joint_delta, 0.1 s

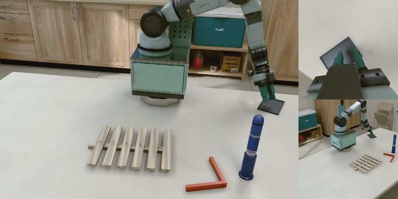R joints -86 60 18 102 -94 38 138, 9 515 54, 38 33 -86, 66 -75 0, 35. Camera 1276 149 682, -87 -14 -47, -16 99 1

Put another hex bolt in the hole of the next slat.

R499505498498496499504491
